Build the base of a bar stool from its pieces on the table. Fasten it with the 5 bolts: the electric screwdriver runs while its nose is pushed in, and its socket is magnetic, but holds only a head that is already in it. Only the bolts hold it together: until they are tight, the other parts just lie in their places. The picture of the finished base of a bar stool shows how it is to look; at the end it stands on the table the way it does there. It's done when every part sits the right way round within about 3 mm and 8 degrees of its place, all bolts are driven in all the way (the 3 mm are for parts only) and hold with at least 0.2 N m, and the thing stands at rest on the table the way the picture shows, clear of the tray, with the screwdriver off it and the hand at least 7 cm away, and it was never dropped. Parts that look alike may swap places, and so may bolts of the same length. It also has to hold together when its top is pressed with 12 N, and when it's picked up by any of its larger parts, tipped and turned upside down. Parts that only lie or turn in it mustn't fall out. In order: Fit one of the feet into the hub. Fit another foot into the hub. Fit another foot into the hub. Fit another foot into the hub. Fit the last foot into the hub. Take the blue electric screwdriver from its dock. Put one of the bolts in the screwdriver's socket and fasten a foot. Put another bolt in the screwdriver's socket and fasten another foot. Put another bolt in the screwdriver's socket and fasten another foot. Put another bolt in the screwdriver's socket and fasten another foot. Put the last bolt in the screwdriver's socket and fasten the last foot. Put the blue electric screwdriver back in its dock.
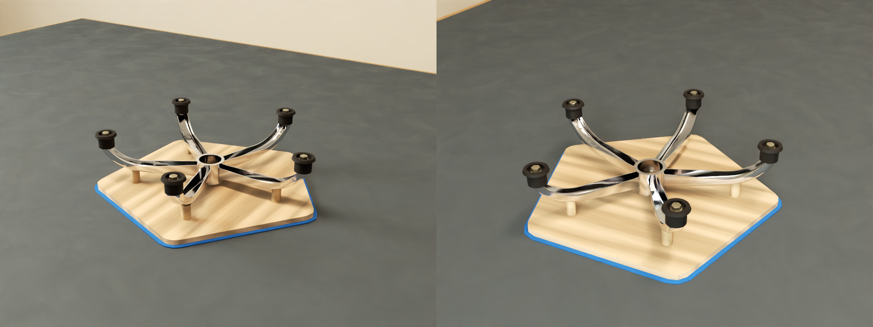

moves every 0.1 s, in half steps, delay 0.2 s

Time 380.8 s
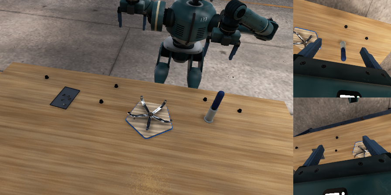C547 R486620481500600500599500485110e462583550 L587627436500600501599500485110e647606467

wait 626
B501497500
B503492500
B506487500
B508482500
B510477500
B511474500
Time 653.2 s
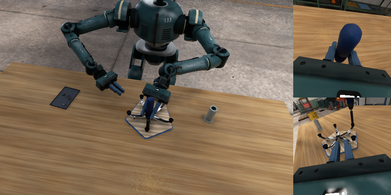C547 R477675418578522441440500420013e394647511 L507657367462547420410500543031e594634447

L499516497
L501518498
hold
L499518497
hold
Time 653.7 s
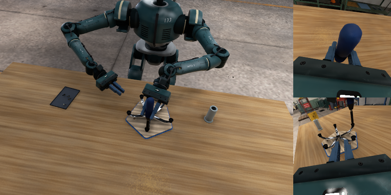C547 R477675418578521441440500420013e394647511 L507658367462546420410500543031e594635447

L499518497
hold
L499520497
hold
hold
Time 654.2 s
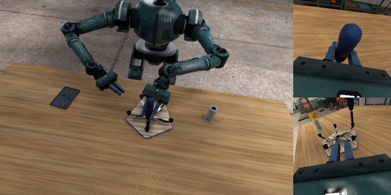C547 R477675418578521441440500420013e394647511 L506658367462547420410500543031e594635447

hold
hold
hold
L499518497
L499520497
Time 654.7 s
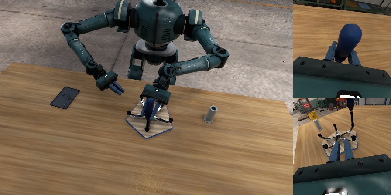C547 R477675418578521441440500420013e394647511 L506658367462547420410500543031e593635446

hold
hold
hold
hold
hold
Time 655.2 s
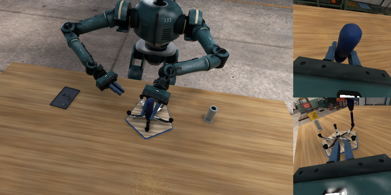C547 R477675418578521441440500420013e394647511 L506659367462547420410500543031e593635446

L499518497
hold
hold
Le497538501
hold
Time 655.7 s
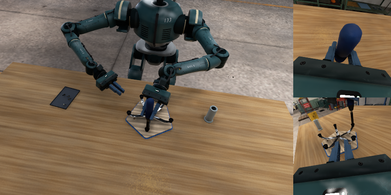C547 R477675418578521441440500420013e394647511 L506659367462547420410500543031e593635446

hold
hold
hold
hold
hold
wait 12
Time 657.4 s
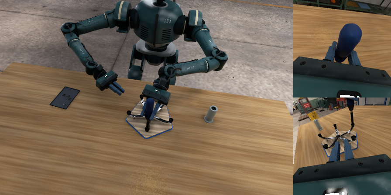C547 R477675418578521441440500420013e394647511 L506659367462547420410500543031e593639447

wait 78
R498500499
R496494500500498504500 L499514497
R486488502500498513500 L501510498
R466486506499496526500e490432506 L501504498
R444488511499492535500 L501496498
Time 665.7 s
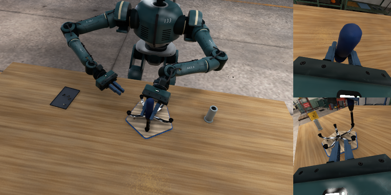C547 R477675418578522441440500420013e394646511 L506659367462547420410500543031e593639447

R421496513501488545500 L500490500
R404510516503486550500 L499482502
R396514519502484552500 L497468505
R392518522504482553500 L494462513499502502500
R395522521505478551500e498476513 L487466523500506500500
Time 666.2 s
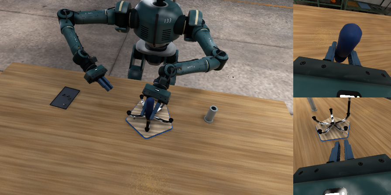C547 R463672420572545447449482416013e391629516 L506657367462547420410500543031e593638446

R397522520506476547500 L479466534500508500500
R397520517508474548500 L464466552500510500500
R395522516510472549500 L453472566500512500500
R397520517512470545500 L450474572500514500500
R396522519512468544500e510482478 L451480574500514500500
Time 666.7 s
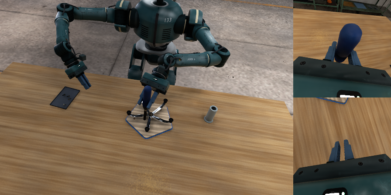C547 R431678427549579463483468407013e391624520 L501647375457547423412499548031e593633446

R397526517515468543500 L446482576500514500500
R401530513518468542500 L443484577501514498500
R415542511520468538500e512508461 L443486577501514498500
R435550511518470533500 L448494573500514500500
R461554508514474527500 L460502561500512500500
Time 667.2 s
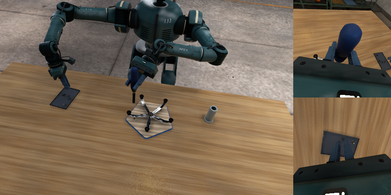C547 R402684431520597485521481404013e393620514 L487641396448547429419500559031e589630446

R482548505511482519500 L473510547500510500500
R495534502508490511500 L484512528500508500500
R500520500 L490512515
R500510500 L496506505500502500500
L499502502
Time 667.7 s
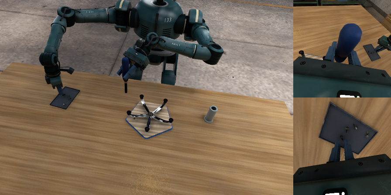C547 R392696433500600500542500409013e396623506 L477643411441547435426500567031e584629445

hold
hold
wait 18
R501504498499498502500
R502508496499496502500
R501510498
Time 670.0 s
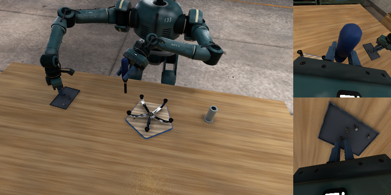C547 R392698433500600500543500409013e396624506 L477644412440547435427500568031e584630445

R498512499
R499512497
R499508497
R501506498
R500506500
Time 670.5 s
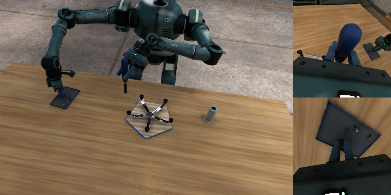C547 R392701433499600500544500410013e396625504 L477644412440547435427500568031e584630445

R500506500
R500506500
R500500500
hold
hold
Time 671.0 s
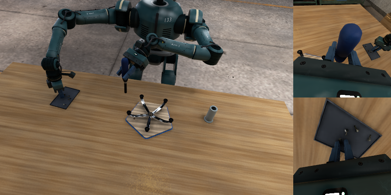C547 R392702432499600500544500410013e396625504 L477644412440547435427500568031e584630445

hold
hold
hold
R500500500500500500487
hold
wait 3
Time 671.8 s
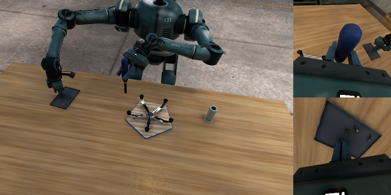C547 R392702432499600500544500410003e396625504 L477644412440547435427500568031e584630445

hold
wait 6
R500498500
R500490500499500497500
R503476499498502495500
R514460498495508487500
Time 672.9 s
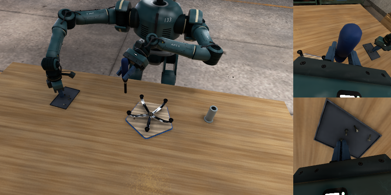C547 R392701432499600500544500410003e396625504 L477644412440547435427500568031e584630445

R532448498491514476500
R552448494490520466500
R569458491488522459500
R584472487489524453500
R594486485490524451500
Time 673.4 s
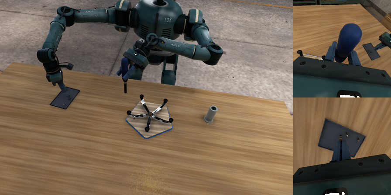C547 R399691431516598493534487407003e394624509 L477644412440547435427500568031e584630445

R602494482493524450500e494516513
R607498480493522450500
R607498480494520448500
R603498480498520448500
R600498481498518448500
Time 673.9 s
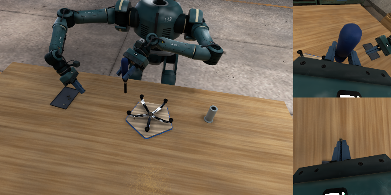C547 R428686426558577475499470404003e392628513 L477644412440547435427500568031e584630445

R603498483499516446500e505532489
R605496484502514445500
R605494484503512446500
R604494485503510446500
R598490485503508446500
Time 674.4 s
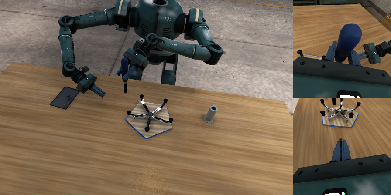C547 R456685421584541464471479407003e393637510 L477644412440547435427500568031e584629445

R584488482503506453500e525560470
R570488483504504460500
R548488487502502472500
R528490493501500485500
R512496497499500493500
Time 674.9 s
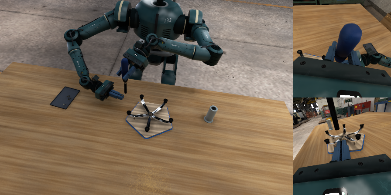C547 R479682416592504460460498408003e400653503 L477644411440547435427500568031e584630445

hold
hold
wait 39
R500498500
R502494501501500498500
R503490504499500497500
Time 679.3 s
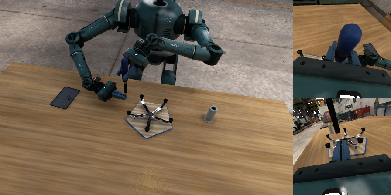C547 R482681416592499460460500408003e402657502 L477644412440547435427500568031e584630445

R503488504
R502486501
R500486500
R501488503
R502492501
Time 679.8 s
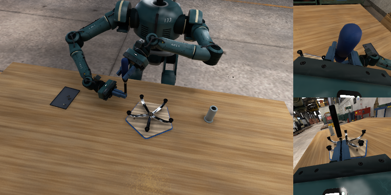C547 R482678416592498460460500408003e401656502 L477644412440547435427500568031e584630445

hold
R503496499
R505496498
R505496498500502500500 L502500501500496500500
R504496497502508501500 L503500499500492500500
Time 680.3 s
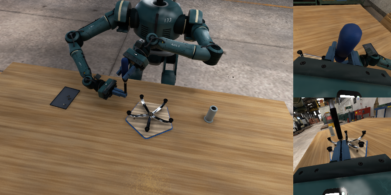C547 R482677416592498460460500408003e401655502 L477643412440547435427500568031e584630445

R501494498505516509500 L501500498500484500500
R498494499507522514500 L501500498502476501500
R496494500509526518500 L503502499501470503500
R496496500512532517500 L505504498501464503500
R496496503512534517500 L506504496501462503500
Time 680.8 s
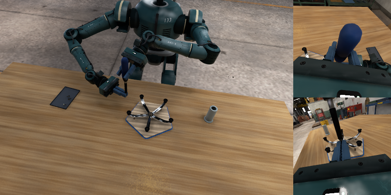C547 R483677416585507448448500415003e399653505 L478643411451547427417502556031e580628445

R496496503511532514500 L507504499502462501500
R500498500506532505500 L508504497500462500500
R500500500502532501500 L508502497499464502500
R497500501498530499500e510556516 L507502499499466502500
R500498500498520499500 L506498501499476502500
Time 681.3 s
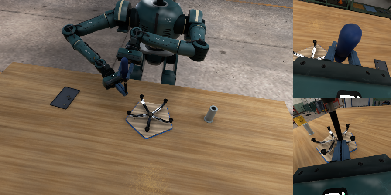C547 R482676416562523425423500436002e396649509 L480643410480548414403502524031e566626446

R500500500498504499500 L502500501499494502500
R500500500498494499500 L499500502500506500500
R500500500500494500500
L499498502500504500500
L500500500
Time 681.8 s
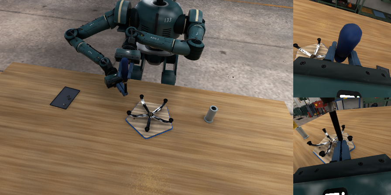C547 R482677416556522420418500443003e397657511 L481643410489547412401501513031e560626447

L500500500502500501500
hold
hold
hold
hold
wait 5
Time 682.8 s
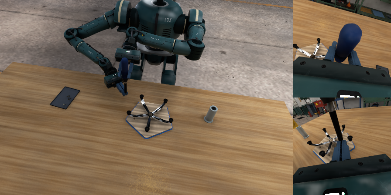C547 R482677416556522420418500443003e397656511 L481643410488547413401501514031e561626447

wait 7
R500500500500500500514
R500500500500500500510
hold
hold
L500496500
L500494500
L500490500
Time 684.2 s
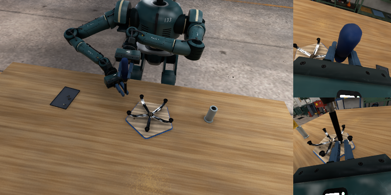C547 R482677416556522420418500443013e397656511 L481644410488547413401500514031e561626447

L500484500
L503480499
L505476498500498500500
L520476490500494500500
L537480482500488500500
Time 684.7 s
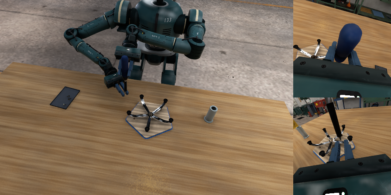C547 R482677416556522420418500443013e397656511 L481640410488547413401501514031e561624447

L560490471500484500500
L577502464500482500500
L591510457500480500500
L598514453500478500500
L598514452500476500500
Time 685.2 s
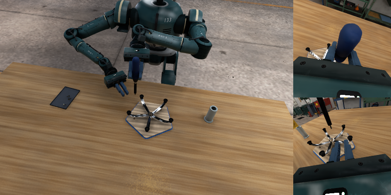C547 R482677416556522420418500443013e397656511 L496637402500547412400500501031e568623446

L593514449500476500500
L590514450500478500500
L591516453500478500500
L590522461500478500500
L581528470498480499500
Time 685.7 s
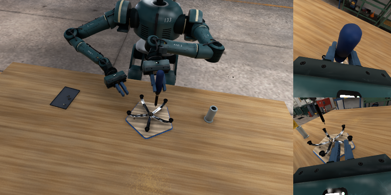C547 R482677416556522420418500443013e397656511 L522642388519547414402500479031e584626446

L567532476498482499500
L544534481500484500500
L523530489501490498500
L510520498500494500500
L504508502
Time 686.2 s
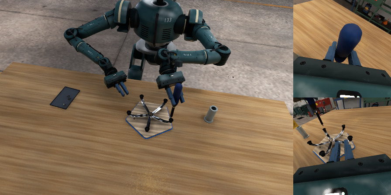C547 R482677416556522420418500443013e397656511 L540651380533547418407500462031e594631447

hold
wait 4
L500500500
hold
hold
hold
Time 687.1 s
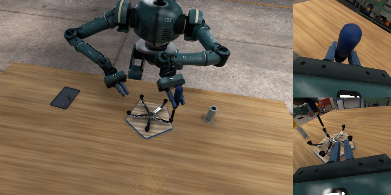C547 R482677416556522420418500443013e397656511 L541653380534547419408500461031e594632447

L499498502
hold
hold
hold
hold
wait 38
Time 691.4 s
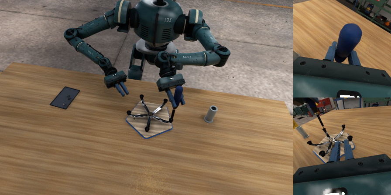C547 R482677416556522420418500443013e397656511 L541653380535547419408500461031e594632447

L499498502
L500498504
hold
L500498504
hold
L499500502
hold
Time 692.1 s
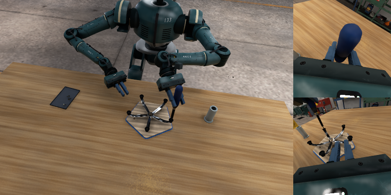C547 R482677416556522420418500443013e397656511 L541653381534547419408500461031e594632447

hold
hold
hold
hold
hold
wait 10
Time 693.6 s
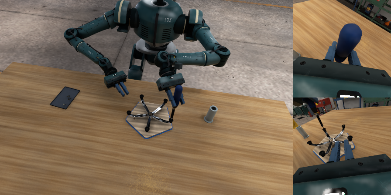C547 R482677416556522420418500443013e397656511 L541653381535547419408500461031e594632447

hold
hold
hold
hold
hold
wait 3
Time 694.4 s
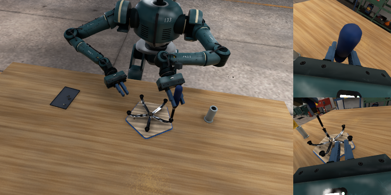C547 R482677416556522420418500443013e397656511 L541653381535547419408500461031e594632447

hold
hold
hold
hold
hold
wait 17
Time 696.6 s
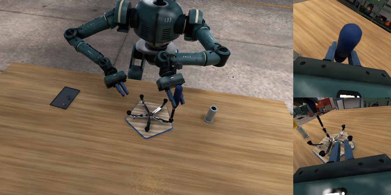C547 R482677416556522420418500443013e397656511 L541653381535547419408500461031e594632447

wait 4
L500500500
L500502500
L500504500
L500504500
L500504500
L500504500
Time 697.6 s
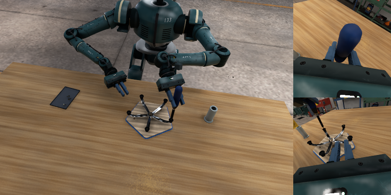C547 R482677416556522420418500443013e397656511 L541654381535547419408500461031e594633447

L500504500
L500504500
hold
hold
hold
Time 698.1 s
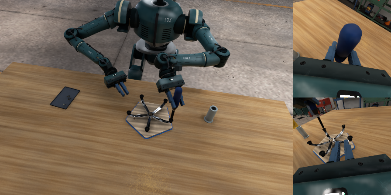C547 R482677416556522420418500443013e397656511 L541655381535547419408500461031e594633447

hold
Le498512499
hold
hold
hold
hold
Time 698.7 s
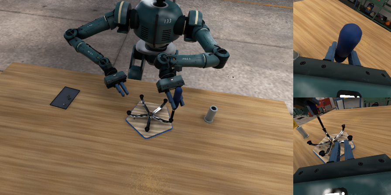C547 R482677416556522420418500443013e396656511 L541655381535547419408500461031e594635447

hold
hold
hold
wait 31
L500502500
L500508500
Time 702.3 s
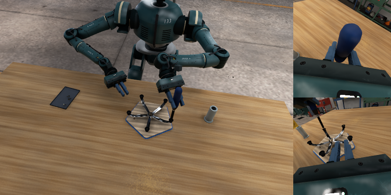C547 R482677416556522420418500443013e396656511 L541655381535547419408500461031e594635447

L500512500
L500512500
L500514500
L501516498
hold
